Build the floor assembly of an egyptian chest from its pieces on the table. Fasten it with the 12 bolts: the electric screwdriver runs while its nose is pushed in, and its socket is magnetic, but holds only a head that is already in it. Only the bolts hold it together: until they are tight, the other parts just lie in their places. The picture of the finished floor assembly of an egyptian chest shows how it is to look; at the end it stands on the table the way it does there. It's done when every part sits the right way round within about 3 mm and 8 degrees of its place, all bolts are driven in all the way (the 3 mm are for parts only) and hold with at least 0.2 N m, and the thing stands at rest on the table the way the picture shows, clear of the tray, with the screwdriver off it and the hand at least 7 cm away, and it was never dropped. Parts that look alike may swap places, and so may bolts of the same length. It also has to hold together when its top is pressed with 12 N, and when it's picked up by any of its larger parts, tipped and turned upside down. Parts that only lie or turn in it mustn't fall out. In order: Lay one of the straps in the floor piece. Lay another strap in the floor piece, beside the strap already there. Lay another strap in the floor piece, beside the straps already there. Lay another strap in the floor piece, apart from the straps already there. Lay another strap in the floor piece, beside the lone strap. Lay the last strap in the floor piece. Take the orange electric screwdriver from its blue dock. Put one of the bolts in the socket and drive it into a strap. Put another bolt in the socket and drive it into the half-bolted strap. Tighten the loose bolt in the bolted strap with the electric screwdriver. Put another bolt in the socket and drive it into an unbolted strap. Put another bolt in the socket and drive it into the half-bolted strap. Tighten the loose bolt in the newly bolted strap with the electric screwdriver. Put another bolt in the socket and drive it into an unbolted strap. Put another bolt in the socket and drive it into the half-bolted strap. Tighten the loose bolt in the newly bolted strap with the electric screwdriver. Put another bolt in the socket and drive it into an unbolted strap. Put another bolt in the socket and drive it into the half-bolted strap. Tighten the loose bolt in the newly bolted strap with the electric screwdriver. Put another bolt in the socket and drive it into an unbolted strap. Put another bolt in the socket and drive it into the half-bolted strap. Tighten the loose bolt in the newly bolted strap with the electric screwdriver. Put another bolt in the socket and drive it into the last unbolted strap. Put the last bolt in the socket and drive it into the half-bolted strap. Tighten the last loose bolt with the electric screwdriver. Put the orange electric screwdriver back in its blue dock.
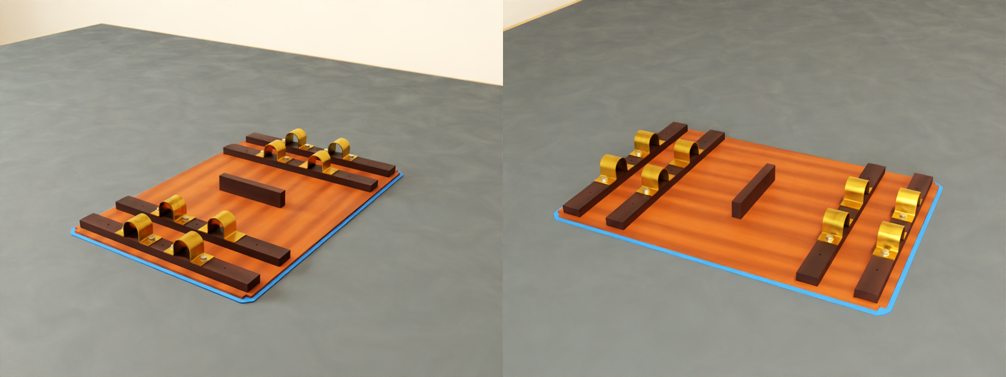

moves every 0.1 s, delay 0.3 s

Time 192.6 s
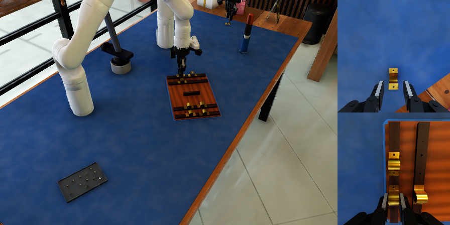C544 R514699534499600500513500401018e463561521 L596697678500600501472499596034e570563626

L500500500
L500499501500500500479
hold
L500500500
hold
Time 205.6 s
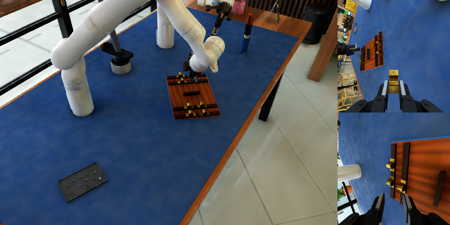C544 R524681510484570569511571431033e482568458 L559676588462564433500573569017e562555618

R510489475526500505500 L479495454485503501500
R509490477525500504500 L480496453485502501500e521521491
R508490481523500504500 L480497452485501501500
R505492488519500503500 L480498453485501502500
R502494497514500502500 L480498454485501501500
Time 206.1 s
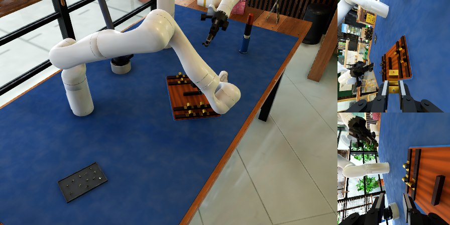C544 R530674496479531593505595469033e491595433 L548673563455543422502588547017e570562616

R500496506509500502500 L480498455485501501500
R499498510505500501500 L481498455485500501500
R499499510 L484498456487500501500
R499500507 L487498457488500500500
L491500461491499500500
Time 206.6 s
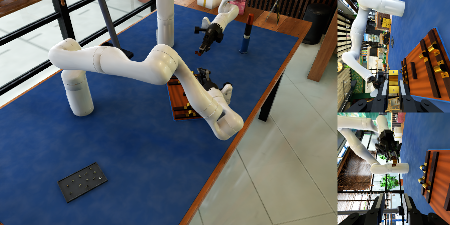C544 R532670492478503598501600497033e493614424 L538671538451519415501598521017e582577609

L495501466494499501500e506521476
L499501473496499500500
L501500480
L502501488
L502501492
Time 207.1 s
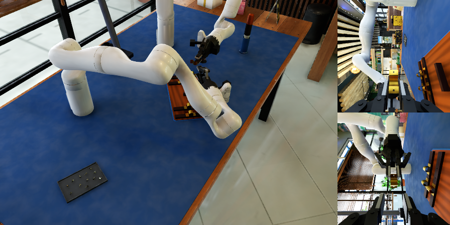C544 R532670495478501598501600499033e494614425 L532670517451502413500600502017e589593598

hold
hold
hold
hold
hold
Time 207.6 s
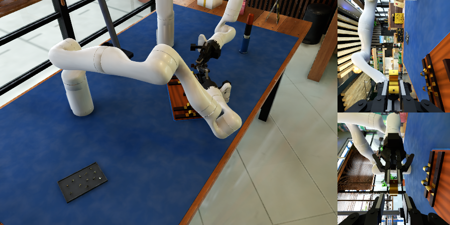C544 R532670495478501598501600499033e494614425 L532670510451501413501600501017e589594593

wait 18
R500500502
R499501504
R498500507
R497500510
R497499512
R497500512
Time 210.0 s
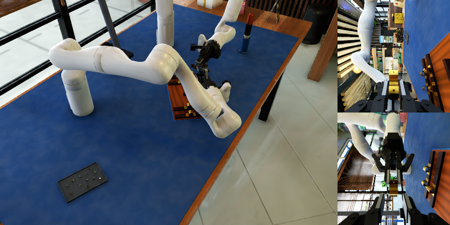C544 R531670496478501598501600499033e494614425 L532670510451501413501600501017e589594593

R499500509
R499501507
hold
hold
R500500500500500500480
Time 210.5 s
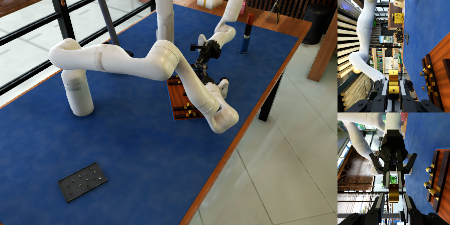C544 R530670501478501598501600499033e494612427 L532670510451501413501600501017e589594593

hold
R500500500
hold
hold
hold
hold
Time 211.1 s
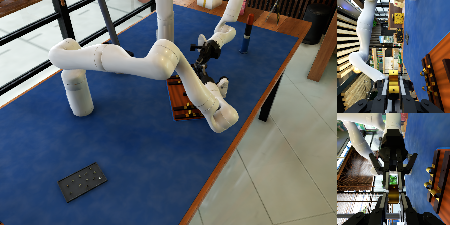C544 R530670502478501598501600499018e494612428 L532670510451501413501600501017e589594593

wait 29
L500500500500500500515
hold
hold
hold
hold
hold
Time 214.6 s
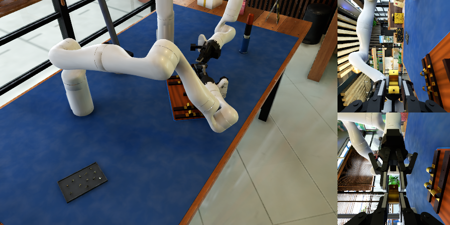C544 R530670502478501598501600499018e494612428 L532670510451501413501600501033e589594593

hold
L500499500
L501499501
L502500504
R500499499 L504500507
R501499496 L507497511500500499500
R502500493499500500500 L510493515500501497520
R502502492496500500500 L514487519500501493500
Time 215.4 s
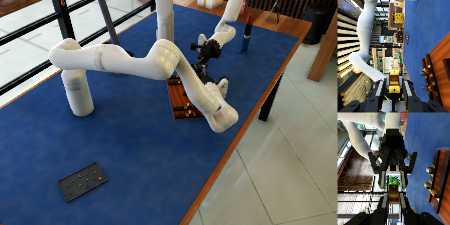C544 R530670502478501598501600499018e494612428 L533670511452501413501600501032e589594594

R502503494492500499500 L515480521501501489500
R502504498485500498500 L517471521501501484500
R502507505478500497500 L517465521501503481500
R501510513471500496500 L520462522502504478500
R500512518467500495500 L521461522502505476500
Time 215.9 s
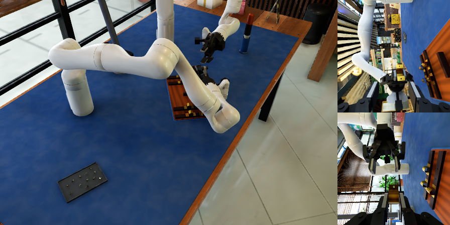C544 R531671499479507597501600494018e494609427 L538665519451506413510599501052e585583602

R499512521464501494500 L522460523502506474500
R498513520464501494500e479436570 L523461524502508473500
R498512520465501494500 L525463527502510472500
R499512519467501494500 L526465529502512471500
R500511519469501494500 L528467531503513470500
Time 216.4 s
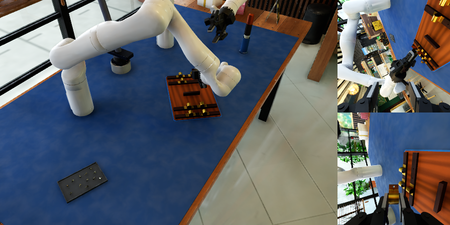C544 R531677505481554582508584446018e489580447 L548645531453529417549587503052e556551611

R501511519471501495500 L529470531504515470500
R501511519473501495500 L530473531505517471500
R500512518475501495500 L530478531505520471500
R499513516478501495500 L530483532506522472500
R499513513481501496500 L531488532507523473500
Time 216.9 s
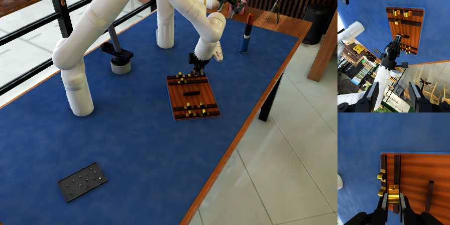C544 R531683515490591540513541410018e477561482 L562628547460557429586550492052e531537615

R499515510485501497500 L531494533508524475500
R499516507489501498500 L532500533509525476500
R499516504 L532506533509527478500
R499513501498500500500 L531511533510528479500
R500509500 L529516533512528481500
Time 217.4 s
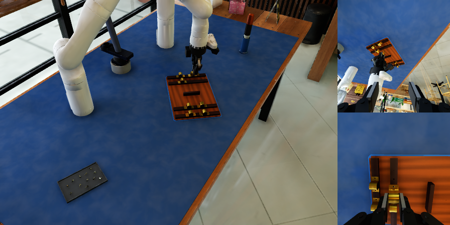C544 R530689523499600505513506401018e470561509 L578619565471582450591507460052e525535616

R500506501 L529520533513528482500
L529526531513529484500
L527529528513527487500
R499500500 L523530523512522490500
L517529518509517492500
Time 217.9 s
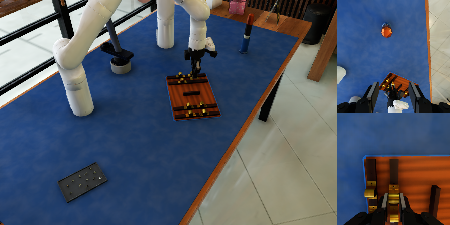C544 R530695524499600500513500401018e471564514 L593626583487597478560490421052e528536615

R500500500 L512525511506512494500
L507519505504507497500
L503513501
L501508500501501499500
hold
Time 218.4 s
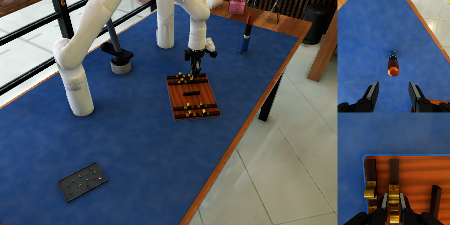C544 R530695524500600500513500401018e471564514 L604640595499600498527498404052e531538615

hold
hold
hold
hold
hold
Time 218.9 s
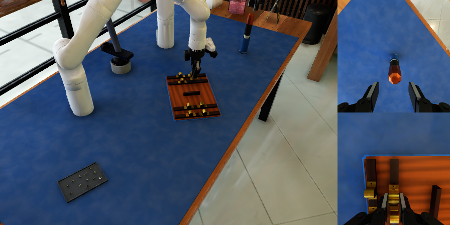C544 R530695524499600500513500401018e471564514 L605643596500600500524500403052e532538614

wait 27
R500501500 L500502500
R500502500 L500504499
R500505499 L499508499
R500506500500500499500 L499512498
R499507500 L499517498500499500500
R499506500500499499500 L500520498
R499505499 L499521500
R500503500 L500522501
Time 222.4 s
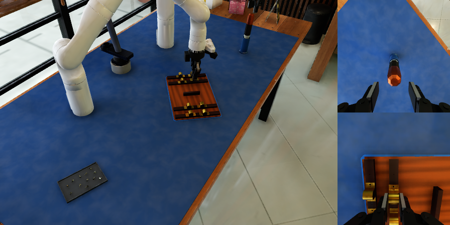C544 R530697523500600500513500401018e472565514 L605647595500600500524500403052e533538614

R500502500 L500521501
L501520501
L500515501
L500510500
L500504500
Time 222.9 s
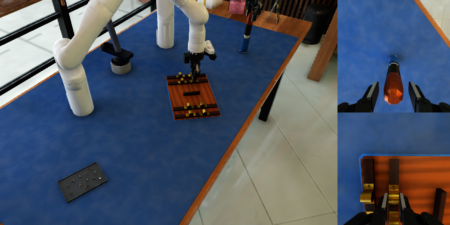C544 R530699524501600500513500401018e472566515 L605658595500600500525500403052e538540614

hold
hold
L500500500500500500460
L500500500500500500460
L500500500500500500460
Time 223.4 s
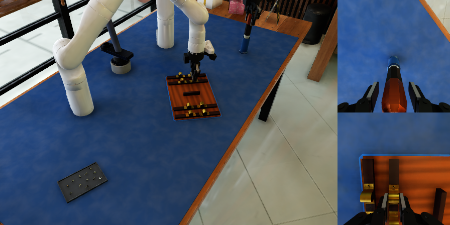C544 R530699524501600500513500401018e472566515 L605663595500600500525500403052e540541614

L500500500500500500470
hold
hold
hold
hold
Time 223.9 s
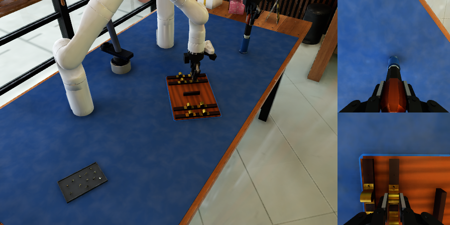C544 R530699524501600500513500401018e472566515 L605663595500600500525500403030e540541614

hold
L500498500
L500493500
L500484500
L501474500e488495497
L501467499
L500463499
L500463499
L500467499
L500474500
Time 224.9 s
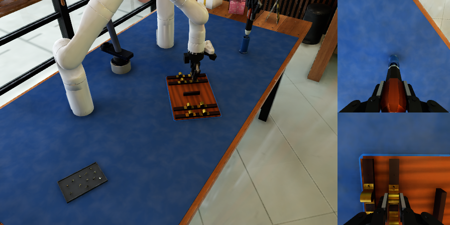C544 R530699524501600500513500401018e472566515 L605653595500600500525500403030e536539613

L500482500
L500491500
hold
L500499500
hold
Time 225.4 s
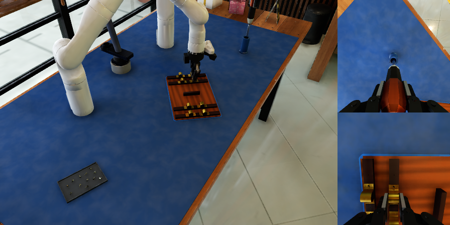C544 R530699524501600500513500401018e472566515 L605638595500600500525500403030e531537614

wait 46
R500501500500500500515
R500501500500500500512 L498498498
L496498494499500501500
R500500500 L491497486498500502500
L486497480498500503500
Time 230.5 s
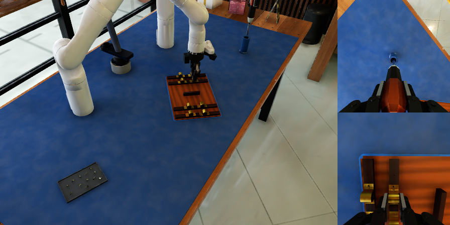C544 R530699524500600500513500401028e472566515 L605638595500600500525500403030e531537614

R500499500 L480496471497500504500
R501498500 L477495465495500505500
R501495499 L474495460494500506500
R500491499 L473494458494500507500
R498488496500503500500 L473494457495500507500
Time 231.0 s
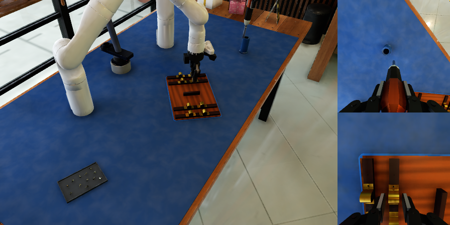C544 R530699524500600500513500401030e472566515 L598636584495600495526497403030e529537612

R495486492500507500479 L473495456494501506500
R490486485500512500500 L473497457494501506500
R485487479500518500500e485486497 L473498457494500507500
R479490470500524500500 L472499457494500507500
R474492463500529500500 L470501456494500506500
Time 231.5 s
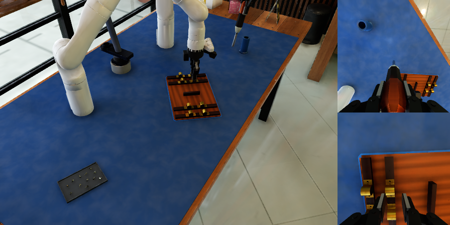C544 R529694521501600500507500400020e470563513 L584634562484598485526490404030e529537609

R472495458500532500500 L469501456494500506500
R471496457500533501500 L471500456494500507500
R470496457500533501500 L472500457494500507500
R470497456500534500500 L472501456494500506500
R471498457500534500500e490491491 L471502456494500506500
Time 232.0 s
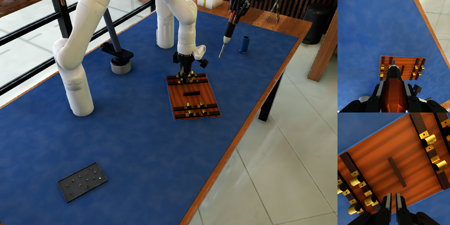C544 R517689503501600500458501409007e461554509 L569635538473593476527483405030e531538605

R471497458500533501500 L471504456494500506500
R471497459500533501500 L470505456494500507500
R471498458500534500500 L471505456493500507500
R472498457500533500500 L472507456494499506500
R472498458500533501500 L473508457494499506500e509509480
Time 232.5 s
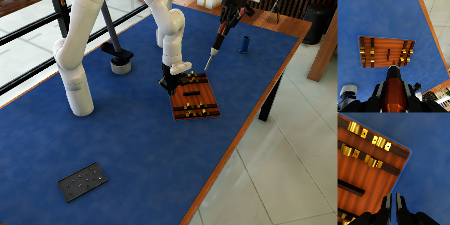C544 R501688480501600501413501450007e456548503 L554636515463587467529477407030e535540599

R471499457500533501500 L471507457494500506500
R470500457500533501500 L473507459494500506500
R471500457499534500500 L472508459494500506500
R471499458499534500500e507502486 L473509459494500506500
R470499457500533501500 L475509462494500505500
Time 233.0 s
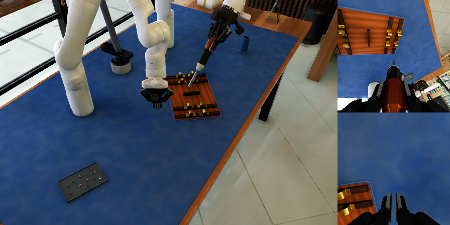C544 R486687457501600501400501510007e454545494 L539640492454578458533471410030e541545589

R469500457500533501500 L478510468495500504500
R469500458500533501500 L483509475496499503500
R470500458500534500500 L488508480497499503500
R471501458500534500500 L493506488
R471502458500533501500 L496505494
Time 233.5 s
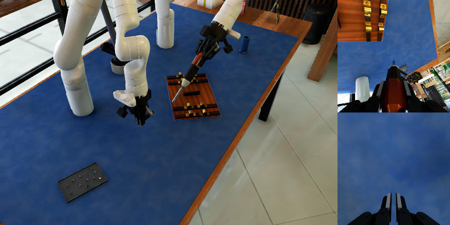C544 R471687435501600500425500566007e458546484 L525646472447570452535467413030e547552578

R471502457500533501500 L498502498
R470501455500533500500e518517464
R470501456500533500500
R471501456500534500500
R472502458500534500500
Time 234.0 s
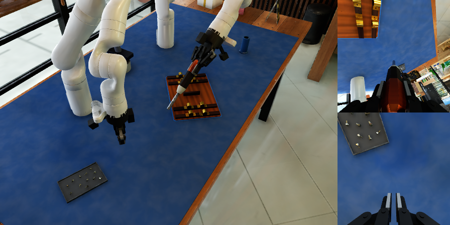C544 R455687412500600500477500597007e465551468 L522649467447568450537466413030e548555574

R472502458500533500500
R473504462500531500500
R474506466500529500500
R479507472500524500500
R485507477499517500500
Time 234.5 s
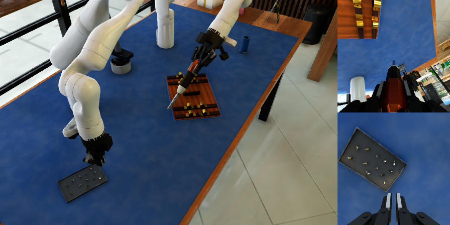C544 R441688389500600500538500593007e472562447 L522649467447568450537466414030e548555574

R492507485499511500500
R495506492500506500500
R498503497
R500501499
hold
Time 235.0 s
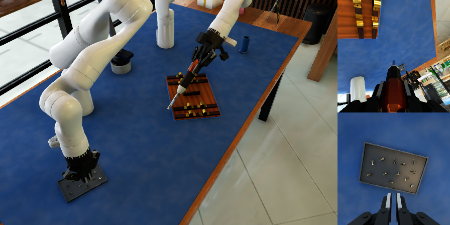C544 R432692377500600500567500574007e473571431 L522649467447568450537466413030e548555574

hold
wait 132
R499500500
R496499500
R492498500
R487497499
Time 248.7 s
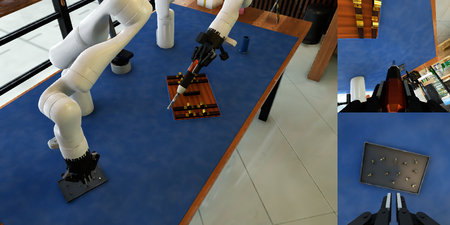C544 R432692377500600500567500574007e473572430 L522649467447568450537466413030e548555574

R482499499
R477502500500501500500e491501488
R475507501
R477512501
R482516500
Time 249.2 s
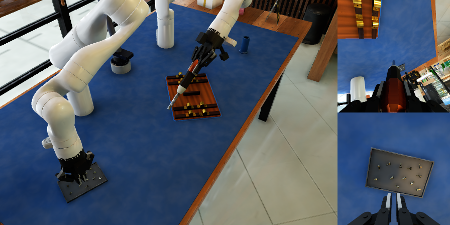C544 R427692377500600500567500574007e470571427 L522649467447568450537466413030e548555574

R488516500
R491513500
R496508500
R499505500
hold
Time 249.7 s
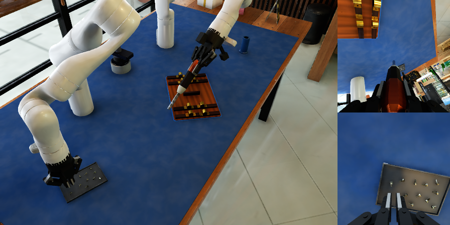C544 R416698377500600500568500573007e466574418 L522649467447568450537466413030e548555574

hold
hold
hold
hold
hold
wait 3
